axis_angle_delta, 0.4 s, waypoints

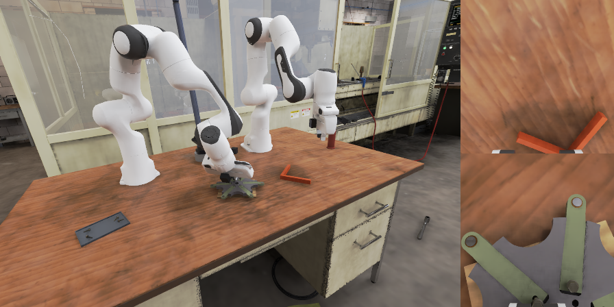R 392 -17 49, -35 43 -83, 77 64 1, 8. L 480 402 170, 0 0 -100, 87 -49 0, 30. Camera 1143 -393 473, -84 42 -35, 47 88 -6

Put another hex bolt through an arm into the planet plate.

right position: -0.2 0.0 -0.1; rotation: -0.96 -0.28 0.06 0.2; gripper: 0.0
left position: 0.0 0.0 0.0
